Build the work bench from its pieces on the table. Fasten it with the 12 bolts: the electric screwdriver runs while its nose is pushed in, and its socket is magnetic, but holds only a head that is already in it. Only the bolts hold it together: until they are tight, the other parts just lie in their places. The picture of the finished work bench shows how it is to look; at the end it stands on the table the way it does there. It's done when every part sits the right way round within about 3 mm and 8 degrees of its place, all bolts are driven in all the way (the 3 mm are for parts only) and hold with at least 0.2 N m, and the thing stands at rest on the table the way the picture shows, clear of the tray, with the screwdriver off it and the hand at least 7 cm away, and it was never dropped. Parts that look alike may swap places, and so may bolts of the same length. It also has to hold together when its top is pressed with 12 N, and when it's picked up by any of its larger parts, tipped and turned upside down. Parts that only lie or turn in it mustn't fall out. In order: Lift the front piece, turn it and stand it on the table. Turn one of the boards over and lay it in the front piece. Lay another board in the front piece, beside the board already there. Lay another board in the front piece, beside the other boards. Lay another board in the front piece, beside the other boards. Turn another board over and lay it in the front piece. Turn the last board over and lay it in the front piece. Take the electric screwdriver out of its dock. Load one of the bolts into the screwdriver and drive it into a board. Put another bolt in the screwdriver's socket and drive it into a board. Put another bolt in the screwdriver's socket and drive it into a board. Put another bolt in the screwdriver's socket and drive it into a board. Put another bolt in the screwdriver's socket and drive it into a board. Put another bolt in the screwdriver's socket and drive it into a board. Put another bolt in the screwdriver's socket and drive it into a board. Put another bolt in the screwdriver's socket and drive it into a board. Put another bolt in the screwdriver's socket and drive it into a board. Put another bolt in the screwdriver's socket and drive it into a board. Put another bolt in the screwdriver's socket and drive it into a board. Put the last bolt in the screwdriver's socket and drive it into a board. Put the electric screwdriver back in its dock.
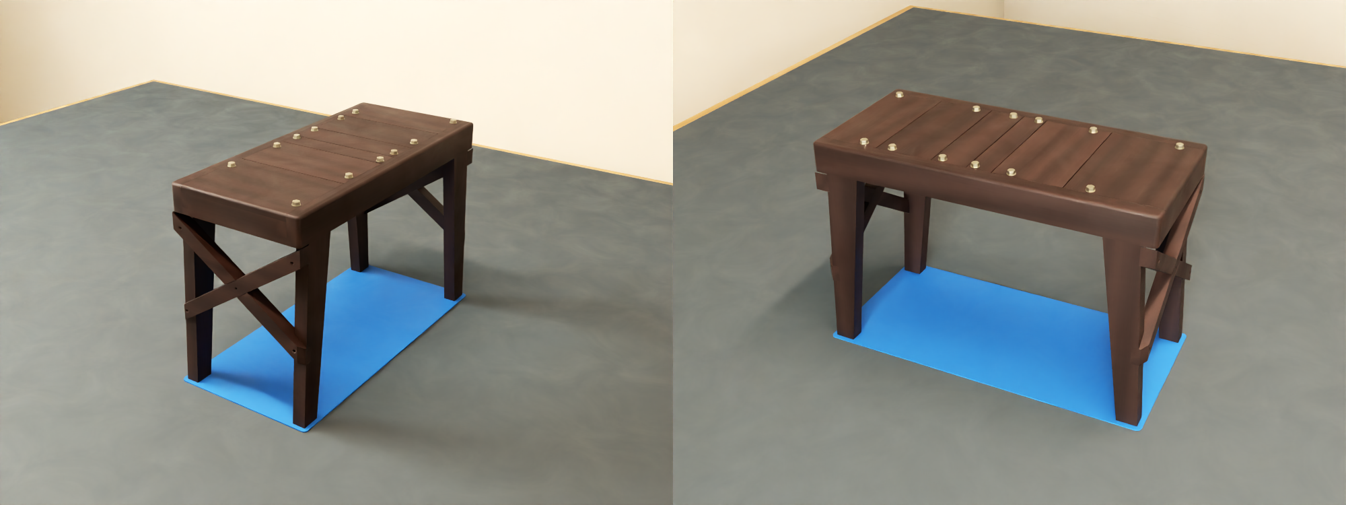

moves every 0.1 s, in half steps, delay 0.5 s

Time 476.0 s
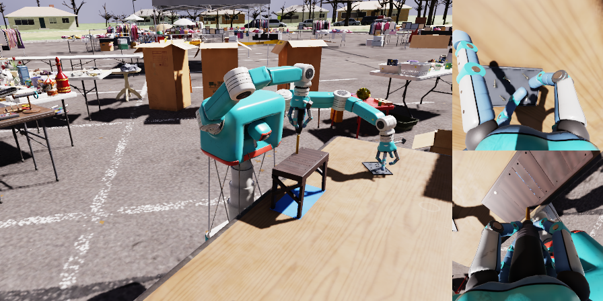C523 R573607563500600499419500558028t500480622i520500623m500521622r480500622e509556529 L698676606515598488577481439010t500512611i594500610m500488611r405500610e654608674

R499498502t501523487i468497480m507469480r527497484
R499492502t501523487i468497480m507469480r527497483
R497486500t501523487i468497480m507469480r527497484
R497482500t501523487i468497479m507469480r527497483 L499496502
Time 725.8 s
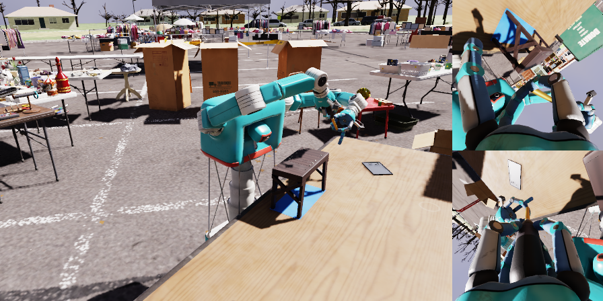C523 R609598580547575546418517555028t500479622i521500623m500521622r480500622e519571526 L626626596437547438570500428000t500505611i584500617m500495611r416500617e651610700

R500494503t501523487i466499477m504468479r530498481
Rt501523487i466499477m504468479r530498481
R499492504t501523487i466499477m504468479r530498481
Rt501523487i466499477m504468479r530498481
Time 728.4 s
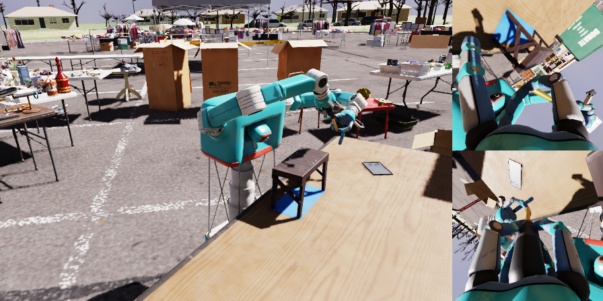C523 R610599580547575546418517555028t500479622i521500623m500521622r480500622e520571526 L626626596437547438570500428000t500506611i587500615m500494611r411500615e651610700

R499494502t501523487i467498478m504468480r530498481 L510514510r495500496
Rt501523487i467498478m504468479r530498481 L512518511
Rt501523487i467498478m504468479r530498481 L512518511
Rt501523487i466498477m504468479r530498481 L509514509
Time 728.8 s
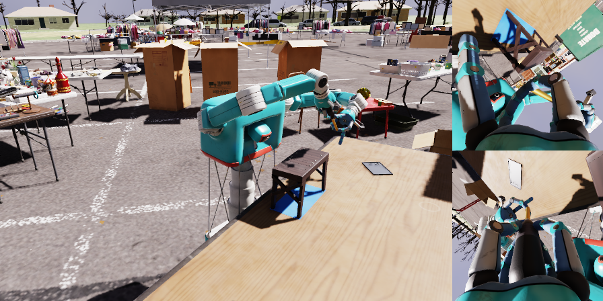C523 R610599580547575546418517555028t500479622i521500623m500521622r480500622e520571526 L626626596437547438570500428000t500506611i590500614m500494611r412500615e651610700

Rt501523487i466498477m504468479r530498481
Rt501523487i467498478m504468479r530498481 L497494500
R497496500t501523487i467498478m504468479r530498481 L496490499
Rt501523487i467498478m504468479r530498481
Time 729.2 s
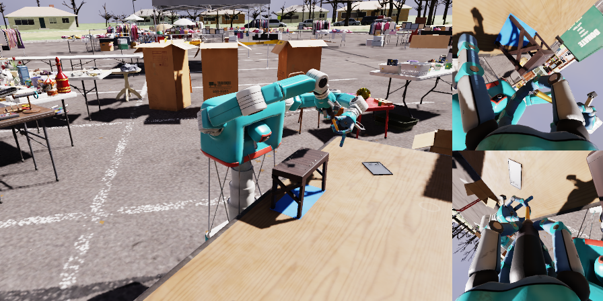C523 R610599580547575546418517555028t500479622i521500623m500521622r480500622e520571526 L629631598437547438570500428000t500505610i590500614m500494610r410500614e651612702

Rt501523487i466498477m504468479r530498481
Rt501523487i466498477m504468479r530498481
Rt501523487i467498478m504468479r530498481
Rt501523487i467498478m504468479r530498481
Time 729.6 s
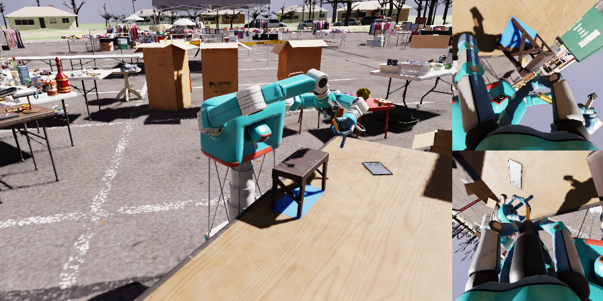C523 R610599580547575546418517555028t500479622i521500623m500521622r480500622e520571526 L629631598437547438570500428000t500505610i590500614m500494610r410500614e651612702

Rt501523487i467498478m504468479r530498481
Rt501523487i466498477m504468479r530498481
Rt501523487i466498477m504468479r530498481
Rt501523487i467498478m504468479r530498481
Rt501523487i467498478m504468479r530498481
Rt501523487i467498477m504468479r530498481
Rt501523487i466498477m504468479r530498481
Rt501523487i466498477m504468479r530498481
Rt501523487i467498478m504468479r530498481
Rt501523487i467498477m504468479r530498481
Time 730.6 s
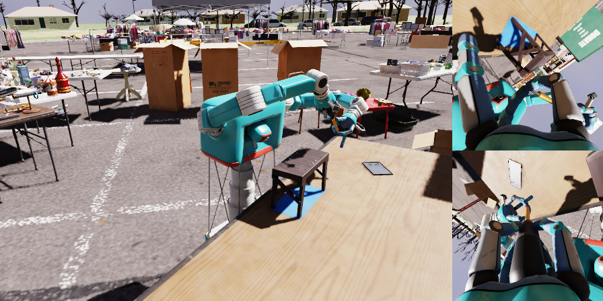C523 R610599580547575546418517555028t500479622i521500623m500521622r480500622e520571526 L629631598437547438570500428000t500505610i590500614m500494610r410500614e651612702

Rt501523487i467498477m504468479r530498481
Rt501523487i466498477m504468479r530498481
Rt501523487i467498478m504468479r530498481
Rt501523487i467498477m504468479r530498481
Rt501523487i467498477m504468479r530498481
Rt501523487i466498477m504468479r530498481
Rt501523487i467498477m504468479r530498481
Rt501523487i467498477m504468479r530498481
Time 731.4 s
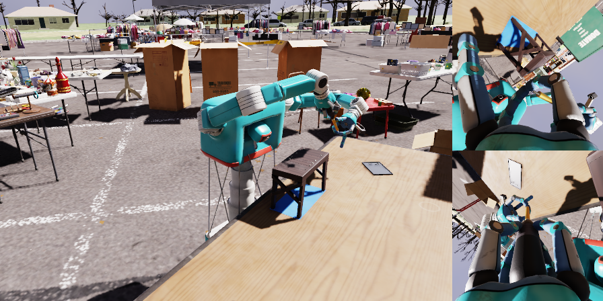C523 R610599580547575546418517555028t500479622i521500623m500521622r480500622e520571526 L629631598437547438570500428000t500505610i590500614m500494610r410500614e651612702

Rt501523487i467498477m504468479r530498481
Rt501523487i467498477m504468479r530498481
Rt501523487i467498477m504468479r530498481
Rt501523487i467498477m504468479r530498481
Rt501523487i467498477m504468479r530498481
Rt501523487i467498477m504468479r530498481
Rt501523487i467498477m504468479r530498481
Rt501523487i467498477m504468479r530498481
Rt501523487i467498477m504468479r530498481
Rt501523487i467498477m504468479r530498481
Rt501523487i467498477m504468479r530498481
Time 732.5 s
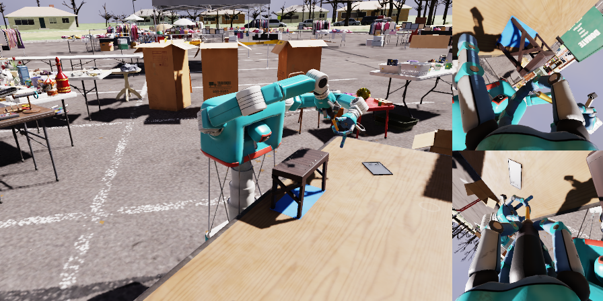C523 R610599580547575546418517555028t500479622i521500623m500521622r480500622e520571526 L629631598437547438570500428000t500505610i590500614m500494610r410500614e651612702

Rt501523487i467498477m504468479r530498481
Ri466498477m504468479r530498481
Ri466498477m504468479r530498481
R496490499t501523487i467498477m504468479r530498481
R491486496t501523487i467498477m504468479r530498481
R484480491t501523487i466498477m504468479r530498481
R479476485i466498477m504468479r530498481 L499496502
R474472478498500503500i466498477m504468479r530498481 L501494506
R466470475495500506500t501523487i466498477m504468479r530498481 L507492510501500498500
R458472472489500512500t501523487i466498477m504468479r530498481 L514490515502502494500
R452480468481502519500t501523487i466498477m504468479r530498481 L521494518507504488500
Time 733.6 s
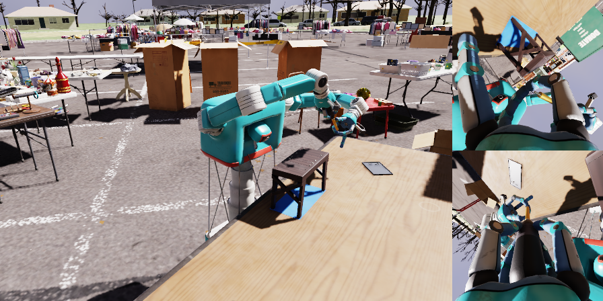C523 R609598579547575546418517555028t500479622i521500623m500521622r480500622e518571525 L629631598437547438570500428000t500505610i590500614m500494610r410500614e651612702

R445488463476502527500t501523487i466498477m504468479r530498481 L529502521512506479500
R441492462472504532500t501523487i466498477m504468479r530498481 L537508524518510469500i501500499r497500497
R434496462470504535500t501523487i466498477m504468479r530498481 L541520525524516460500t500501500i503500498m500499500
R431498459470504535500t501523487i466498477m504468479r530498481 L545530523529518454500t500503501i505500496m500498501
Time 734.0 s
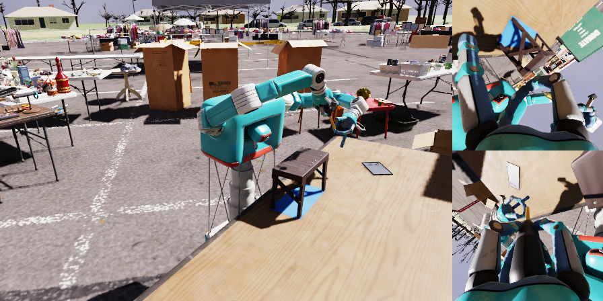C523 R603593574545578544418516555028t500479622i521500623m500521622r480500622e513568524 L630631599437548439570500428000t500505610i590500614m500494610r410500614e651611703

R427500457473504530500t501523487i467498477m504468479r530498481 L548538522530522452500t500504501i505500496m500496501r496500497
R427500457477504525500t501523487i467498477m504468479r530498481 L550542524530526452500t500504501i503500497m500496501
R429500455482504521500t501523487i467498477m504468479r530498481 L553544526530528455500i503500497
R430500457485504517500t501523487i466498477m504468479r530498481 L556544526529530457500t500503500m500497500r497500497
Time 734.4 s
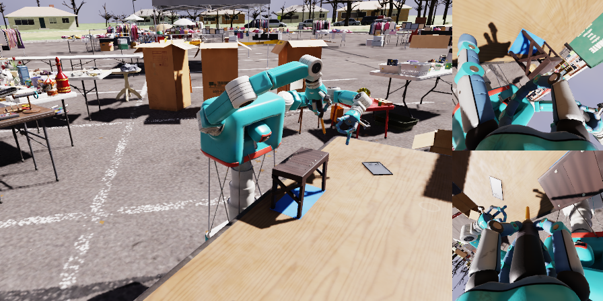C523 R591592565528592527416509554028t500479622i521500623m500521622r480500622e510561527 L637633604444565449564495424000t500505610i590500613m500494610r410500614e651606701

R433502459489504512500t501523487i466498477m504468479r530498481 L558548525528532461500t500502500r497500497
R437506464493504507500t501523487i466498477m504468479r530498481e449498485 L562550527526534467500t500502500m500498500r497500497
R448512472496504505500t501523487i466498477m504468479r530498481 L562550530523534475500
R464514481498502503500t501523487i466498477m504468479r530498481 L562552530521534478500r497500497
